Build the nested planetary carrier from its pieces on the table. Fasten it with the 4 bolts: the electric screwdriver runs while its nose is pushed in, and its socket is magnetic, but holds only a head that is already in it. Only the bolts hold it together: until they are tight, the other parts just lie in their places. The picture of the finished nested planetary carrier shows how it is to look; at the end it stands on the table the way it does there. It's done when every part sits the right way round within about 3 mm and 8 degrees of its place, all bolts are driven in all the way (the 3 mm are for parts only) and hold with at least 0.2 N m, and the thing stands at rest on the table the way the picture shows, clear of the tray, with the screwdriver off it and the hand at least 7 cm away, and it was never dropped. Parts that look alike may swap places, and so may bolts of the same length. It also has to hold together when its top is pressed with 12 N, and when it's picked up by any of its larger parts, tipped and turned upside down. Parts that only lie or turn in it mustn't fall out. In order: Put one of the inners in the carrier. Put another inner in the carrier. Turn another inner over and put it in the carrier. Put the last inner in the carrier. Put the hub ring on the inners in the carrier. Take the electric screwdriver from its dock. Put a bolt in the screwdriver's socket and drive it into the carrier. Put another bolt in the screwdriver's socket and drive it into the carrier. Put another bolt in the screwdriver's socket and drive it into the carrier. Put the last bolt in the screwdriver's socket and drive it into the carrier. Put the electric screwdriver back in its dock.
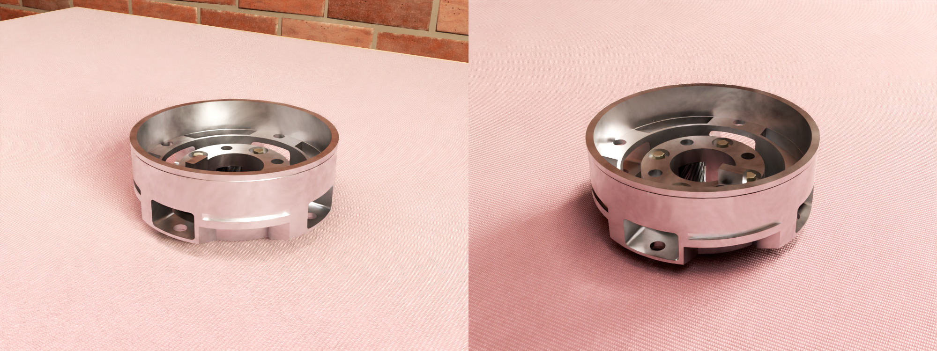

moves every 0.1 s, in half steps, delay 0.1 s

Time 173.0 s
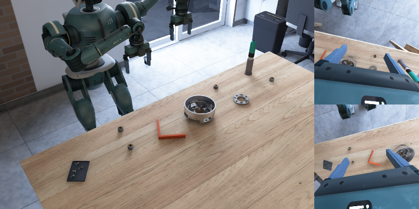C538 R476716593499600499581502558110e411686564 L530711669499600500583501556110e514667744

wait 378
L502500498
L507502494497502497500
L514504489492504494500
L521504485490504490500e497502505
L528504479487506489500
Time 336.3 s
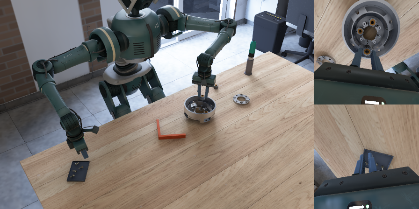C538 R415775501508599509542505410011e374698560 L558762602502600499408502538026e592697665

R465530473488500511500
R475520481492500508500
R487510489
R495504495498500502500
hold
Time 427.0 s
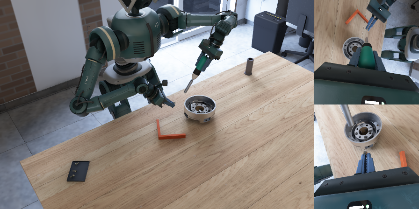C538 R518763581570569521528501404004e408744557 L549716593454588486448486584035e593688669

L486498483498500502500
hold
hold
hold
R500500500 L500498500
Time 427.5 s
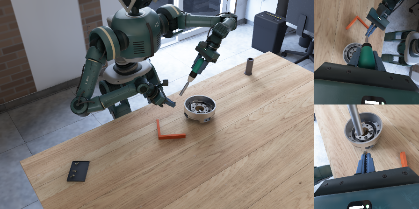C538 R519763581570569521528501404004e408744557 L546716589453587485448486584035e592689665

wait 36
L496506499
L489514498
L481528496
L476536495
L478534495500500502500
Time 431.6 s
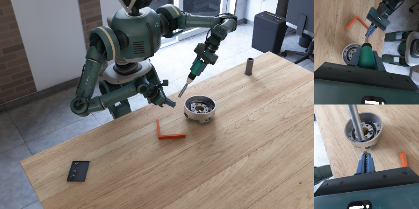C538 R519763581570569521528501404004e409744557 L543721588453587485448486584035e592691664

L483526496
L489514498
R500498500 L496506499
L500502500
hold
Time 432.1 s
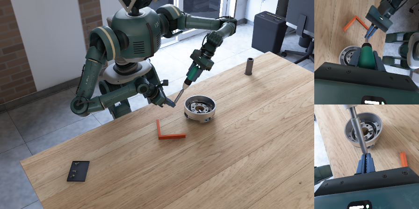C538 R519763581569569521528501404004e409744557 L540726587452586485448486584035e591693663

hold
hold
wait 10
L499500504502496500500
L501502504507486503500
L498500502515472505500
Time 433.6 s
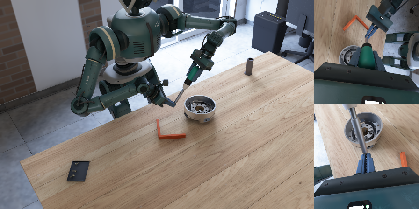C538 R519763581569569521528501404004e409744557 L540726588452587484446485583035e592693663

L500502500531448509500
L496500499543426511500
L498498500550412513500
L498496502550410513500
L498498502548412514500
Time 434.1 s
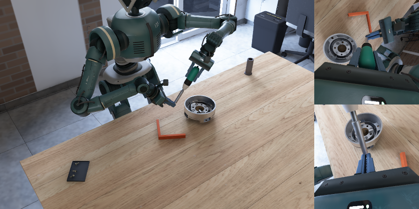C538 R519763581570569521528501404004e409744557 L539726589453587485412457521035e592690664

L500498500544424513500
L498496500526456506500
hold
L498498502502498500500
L500498502
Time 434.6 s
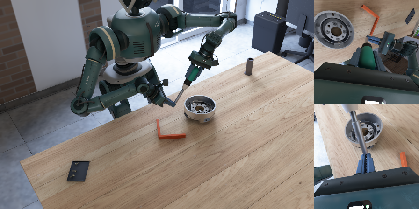C538 R519763581570569521528501404004e409744557 L537726590454588485415452480035e592687664

hold
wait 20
R500502500500500500514
hold
hold
hold
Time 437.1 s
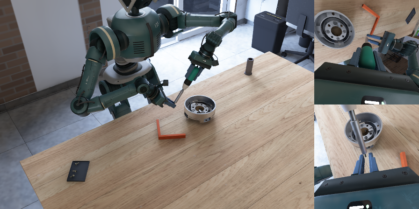C538 R519763581570569521528501404018e409744557 L538726590454588486415452480035e592687664

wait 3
L500496500
R498498500 L502494502
R494494499 L507488503
R485488495 L511484504500500498500
R475484491500502502500 L513482501503500493500
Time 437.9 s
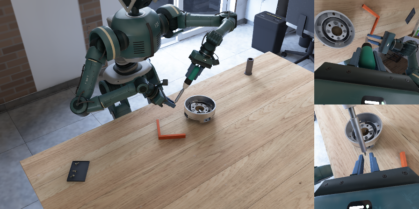C538 R518762581570569521528501404018e408744557 L538725590454588486415452480035e592687664

R463482484501502504494 L512484499505500487500
R448484471502504510500 L513488501506500480500
R435490457505506513500 L513492501506500474500e488460482
R424496447506508519500 L512496499509500469500
R416504439505508523500 L510500500509500467500
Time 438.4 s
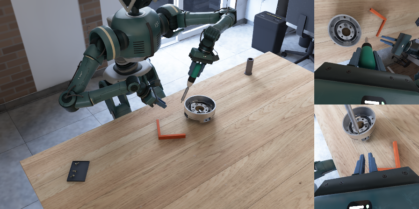C538 R503759572564575520523506403012e394730555 L542721590473596491407472477035e589678660

R411508432506510525500 L508502500509500467500
R410510430506510525500 L510504498510500471500
R410510430506510525500 L507512496509500475500
R411512432506512527500 L506522499506500480500
R409512433504512528500 L504530501503500487500
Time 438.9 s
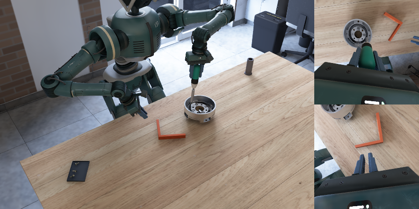C538 R481761555548585519513515402012e381713556 L544724590496600499403496476035e584673653

R409512433502512526500 L502532502501500494500
R406512431502512526500 L502532500502500498500
R408510431502514526500 L500526500
R408510431502514526500 L500520498
R409512434500514527500 L498510500
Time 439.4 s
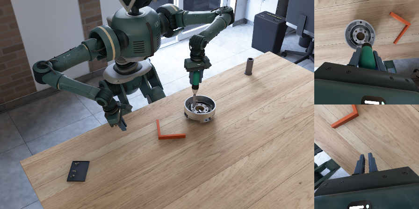C538 R455764535527595517496519402012e374695560 L544732590501600500403501476035e584675651

R407510433500514527500 L500502500
R406510431500514527500
R409510433498512525500
R411510432498512525500
R408508431496514526500
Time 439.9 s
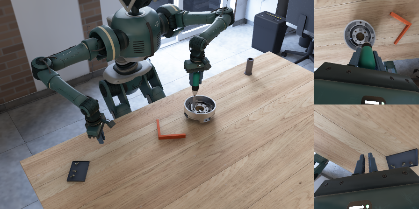C538 R432767519508599514481516403012e373693560 L544733589501600500403501476035e584676651

R410508430496514526500
R409508433494514526500
R414510437496514526500
R424514445495512522500
R438524455496508517500
